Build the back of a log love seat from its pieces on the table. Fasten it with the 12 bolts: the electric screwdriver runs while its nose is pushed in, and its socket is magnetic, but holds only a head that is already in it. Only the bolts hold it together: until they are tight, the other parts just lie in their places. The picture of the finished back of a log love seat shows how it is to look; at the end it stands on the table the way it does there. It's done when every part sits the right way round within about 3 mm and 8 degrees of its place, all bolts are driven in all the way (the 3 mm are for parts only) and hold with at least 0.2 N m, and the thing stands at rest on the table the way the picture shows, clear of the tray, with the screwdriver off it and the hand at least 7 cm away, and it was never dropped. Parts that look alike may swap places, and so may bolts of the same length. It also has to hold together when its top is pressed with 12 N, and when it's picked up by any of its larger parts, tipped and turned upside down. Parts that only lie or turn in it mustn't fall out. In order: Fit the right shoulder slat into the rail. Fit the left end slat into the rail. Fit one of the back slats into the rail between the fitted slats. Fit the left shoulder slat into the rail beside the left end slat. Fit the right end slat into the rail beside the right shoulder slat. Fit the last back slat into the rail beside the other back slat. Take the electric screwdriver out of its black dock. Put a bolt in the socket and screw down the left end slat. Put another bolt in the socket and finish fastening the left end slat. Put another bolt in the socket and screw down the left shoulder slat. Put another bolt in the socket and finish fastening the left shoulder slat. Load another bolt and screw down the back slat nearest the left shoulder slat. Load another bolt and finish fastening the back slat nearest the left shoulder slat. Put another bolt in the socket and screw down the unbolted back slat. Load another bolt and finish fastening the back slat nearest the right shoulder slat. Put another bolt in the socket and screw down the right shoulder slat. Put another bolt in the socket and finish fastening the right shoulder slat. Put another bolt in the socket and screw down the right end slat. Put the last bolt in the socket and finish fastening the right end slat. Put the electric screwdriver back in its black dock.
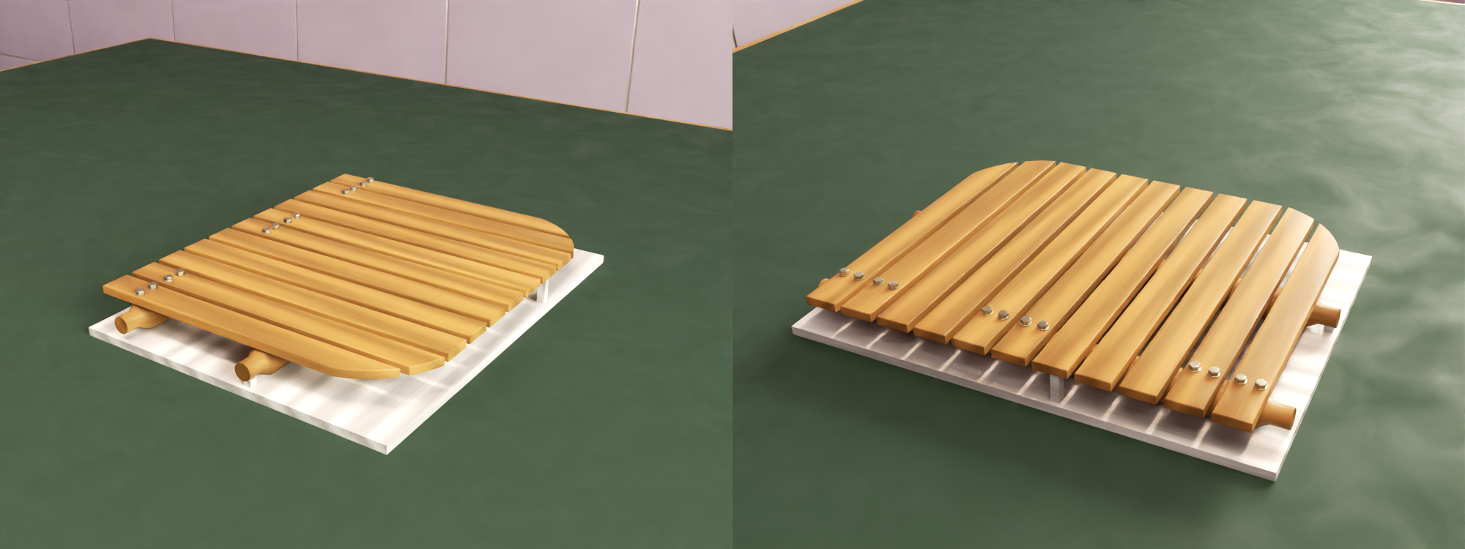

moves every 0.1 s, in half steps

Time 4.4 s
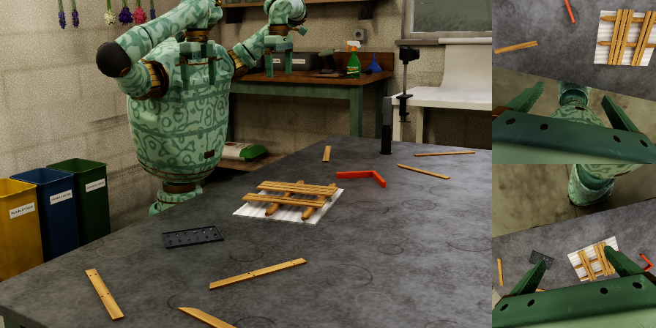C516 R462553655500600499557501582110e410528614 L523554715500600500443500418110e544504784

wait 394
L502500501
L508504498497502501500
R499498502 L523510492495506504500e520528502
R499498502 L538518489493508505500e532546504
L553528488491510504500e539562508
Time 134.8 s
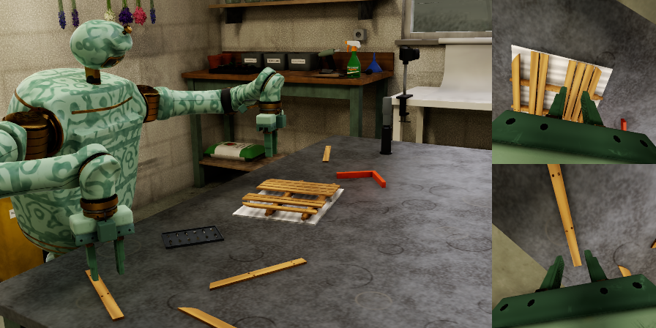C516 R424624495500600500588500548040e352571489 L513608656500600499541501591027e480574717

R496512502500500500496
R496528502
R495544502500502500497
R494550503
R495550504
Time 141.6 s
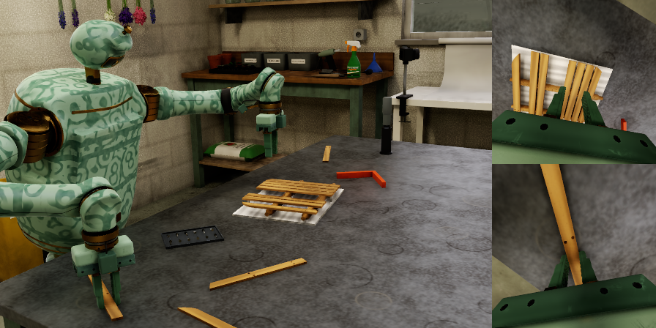C516 R423640496499600500589501546021e352575489 L513608656500600499541501591031e480574717

R499482502 L494498494496492502503
R500460504502498501500 L488494484487480506500
R502438508503496499500 L481492473480464511504
R512426523509492496500 L472490464473448519500
R526426540518484492500 L464488454468438528504
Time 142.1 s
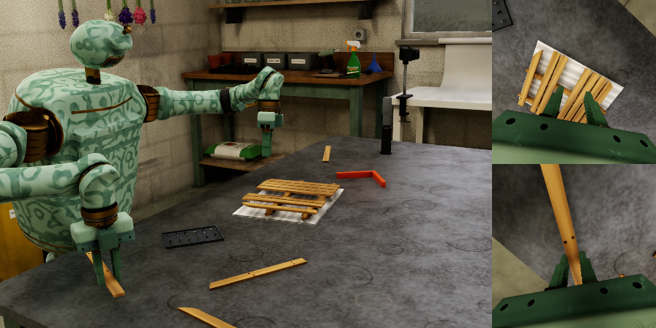C516 R425626499502600504586496550021e351573489 L508606649492598482510519598042e479574719

R541434558527474485500 L461486448467432534500
R555444570532468479500 L459484447467432539500
R563450579536464477500 L459482447467434546500
R565450585536464472500 L461482448470436552500
R566448586537464468500 L461484448473440556500
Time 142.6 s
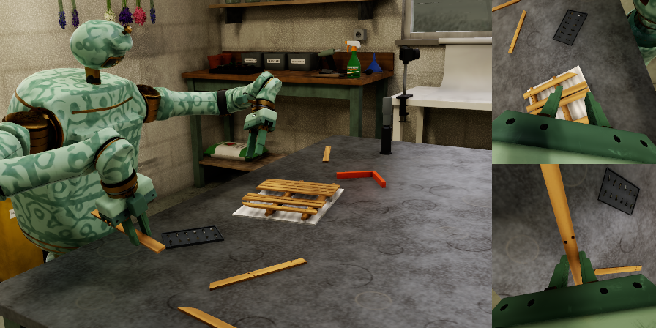C516 R440612519515592535564464568021e360573488 L498603636476582448445533576042e476577724

R566446586536466465500 L458482449474442561504
R567446584533468461500 L460480450477446565500
R568446582533468459500 L460478450478452571500
R567444581532470456500 L460478450479458573497
R563446584532474456500 L461478451481462574500
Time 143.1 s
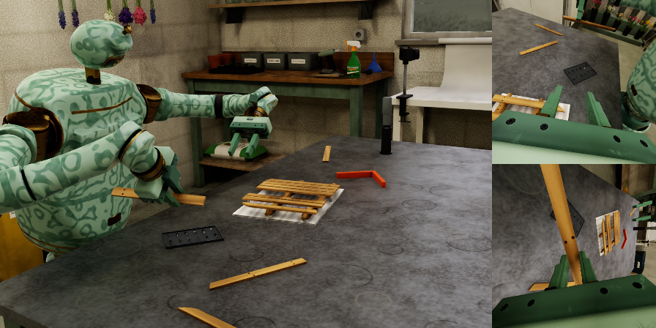C516 R457598540529570566525428565021e372579489 L487598622465551422408496539043e472580727

R563446584531476453500e548534513 L463476452483466578500
R563446584529478452500 L462474453484472581500
R564444582529482450500 L459476447486478582500e495546488
R563442579527484449500 L456480440487484580500e497572473
R561440578528486447500 L453482432487490571500e499584458
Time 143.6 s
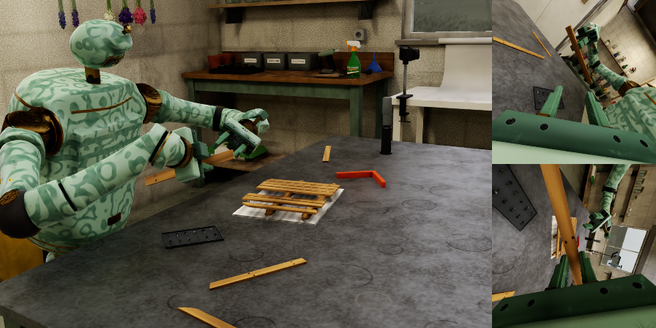C516 R474584561538536585478414546021e387590495 L477592608459514410426437524043e471591725

R561442576528490447500 L455484429490494554500e502582448
R556444571526494450500 L462486433492498535500
R551452561523498456500 L468492443495500518500
R541462546517500466500 L478496458499500506500
R526478531511502476500 L486500472
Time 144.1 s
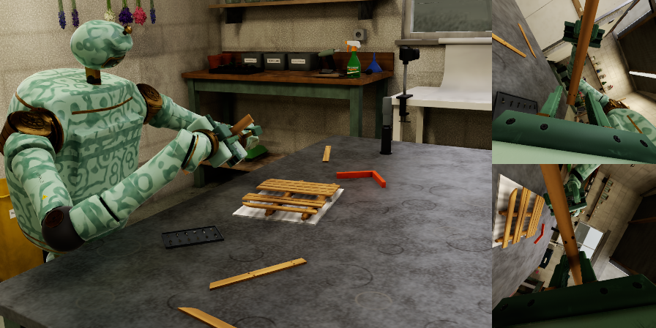C516 R487571576541504591444422528021e402603508 L469590593459500409442423526043e473604712

R513488514505502487500 L492500486
R504496505 L496500495
L498500499
R499500502
hold
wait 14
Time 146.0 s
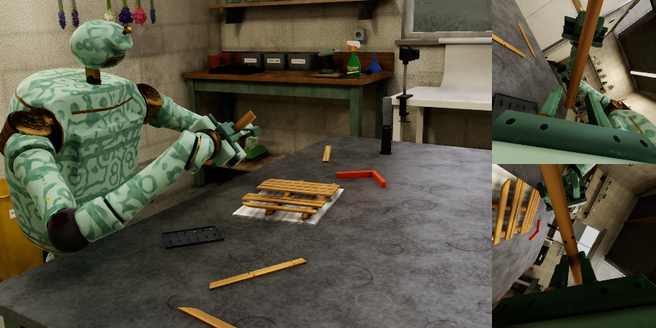C516 R488571578541501591442423527021e404605510 L469590592459501409441423526043e474604711

L497498501500500500494
L498498496
L498498492499500502495
L494498485499502502500
L491498479
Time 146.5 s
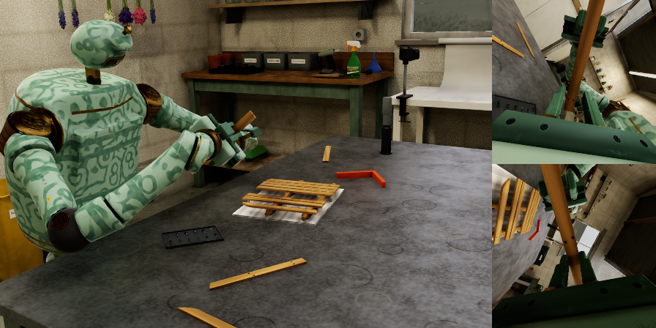C516 R488571578541501591442423527021e404605510 L468590590458500409442423527032e474605709

L490498478497502501500
L493498480497502501497
L494498485500502500507
L496498491
hold
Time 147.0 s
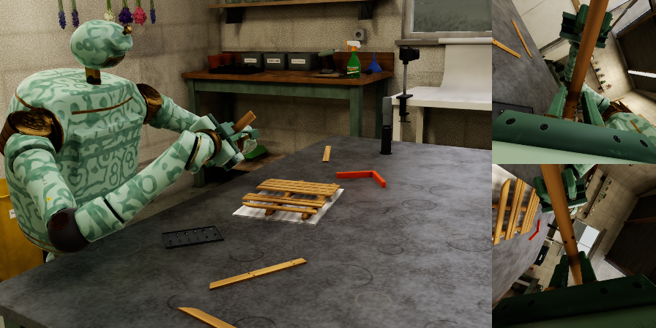C516 R488571578541501591442423527021e404605510 L466589585457499410443423528029e476606704

hold
L499498502500500500491
hold
L499498502500500500495
hold
hold
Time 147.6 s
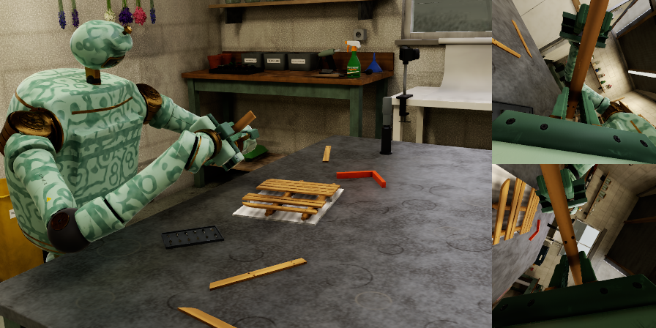C516 R488571578542501591442423527021e404605510 L466589586457499410443423528020e476606705

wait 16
R497500501500500500520
hold
hold
R500498500
hold
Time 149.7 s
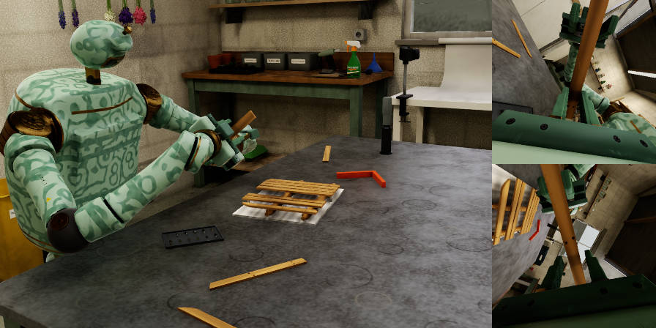C516 R488571578542501591442423527041e404605510 L466589586457499410443423528020e476606705

R498498499
R494498494
R489500480500498500504
R481502460497498501500
R469510437488500505500
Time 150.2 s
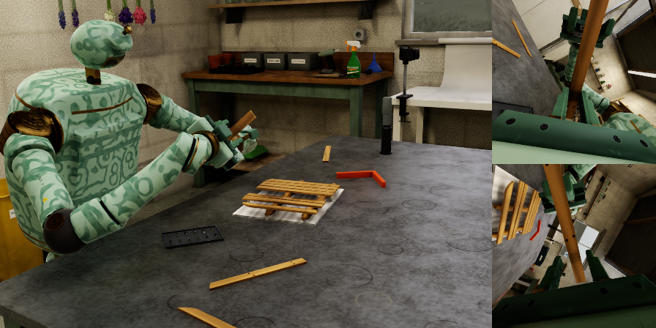C516 R486571573541501591442423527045e401605508 L467589586457499410443423528020e476606705

R456522420479500509497
R448538413463500516500
R446550409450500523500 L502500501500500496500
R446558409440500526500 L513506510501498482500
R447562408436498528500 L525512517504498468500
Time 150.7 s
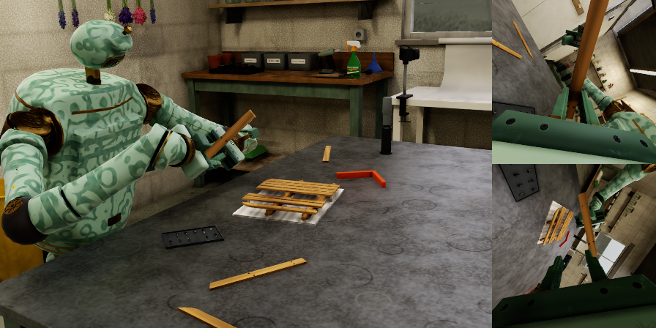C516 R473582551539538584454429553042e387592496 L468590586458502409439426527020e476605705

R445562407435498530500 L543520526508502449500
R443560406432500531500 L557528533510506434500
R442556403432500531500 L567532540510512421500
R443554401432500531500 L571532545512516417500
R443552401432500531500 L575532547515522417500
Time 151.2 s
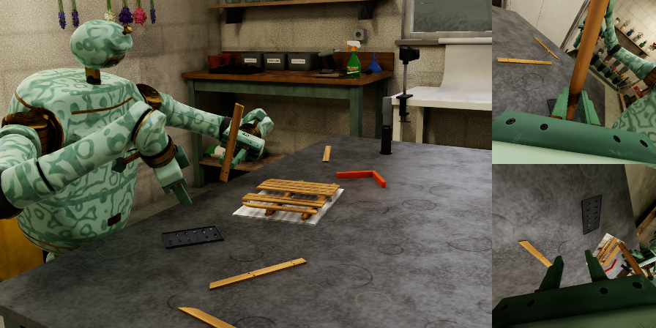C516 R459597527522585547468460586042e381577490 L483597595462533414409471530020e479597708

R442548403435500530500 L573532546516526419500e518460496
R446540412441500527500 L573532546518532420500
R454534428450500523500 L573532546521538422500
R469524453463500516500 L573532546523544428500
R482514471478500510500 L573532550525548431500
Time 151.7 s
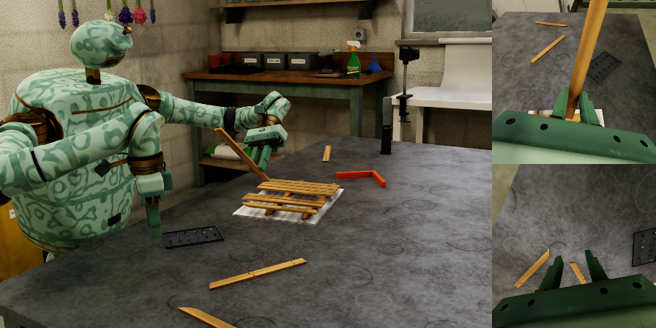C516 R447607507502600504473497596042e378571489 L502606607473568432423527558020e483589705

R491506488 L572530552526552434500
L574528551528556438500
L577526551531560442500
L579526552534562448500
L578524549536564453500
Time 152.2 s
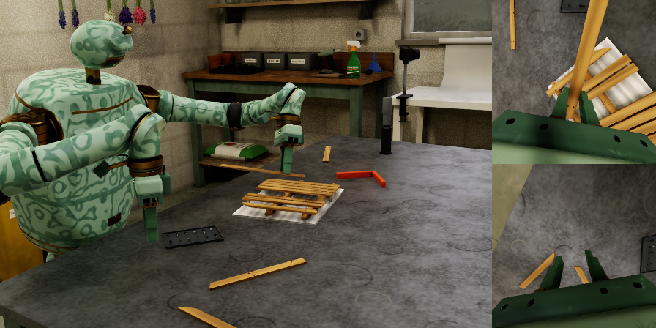C516 R446608506500600500473500596042e378571489 L523613621489592463481535592020e488584697

L576524548538566457500
L569522544538562466500
L560518541535554474500
L542512531526540483500
L526508519516526488500
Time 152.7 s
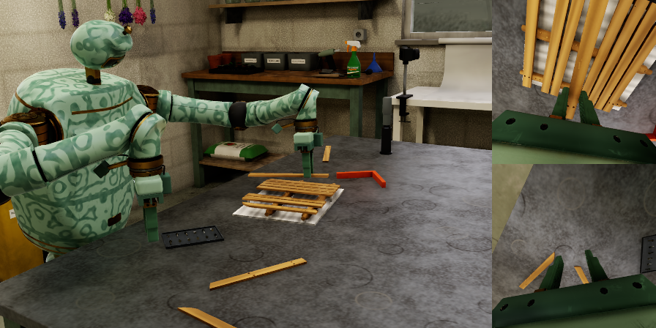C516 R446608506500600500473500596042e378571489 L540618632504600493536504593020e490582687

L511504509507512495500
L503502502
hold
L498500499500500500500
hold
hold
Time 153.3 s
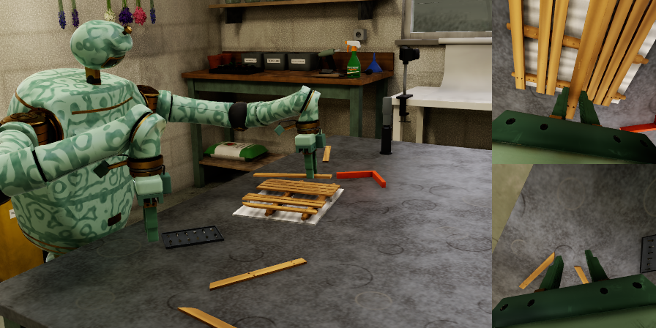C516 R446608506500600500473500596042e378571489 L541619633506600497541500591020e490582686

hold
hold
L499498502
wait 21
L497504501
L497512501
L497526501
L497540501
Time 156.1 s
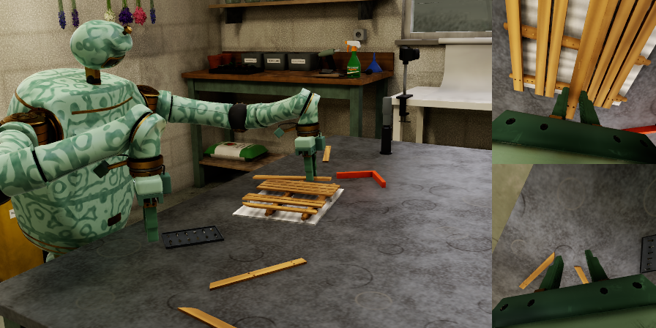C516 R446608506500600500473500596042e378571489 L541622633506600497541500591020e490584687

L497544501499500497500
L496540502
L496528502
L498518499
L498512499
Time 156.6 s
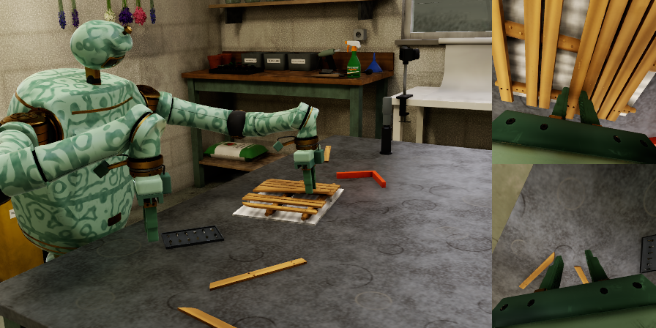C516 R446608506500600500473500596042e378571489 L541631633507600497541500591020e488589688

L498506499
L498502499
hold
hold
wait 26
L499500502500500500514
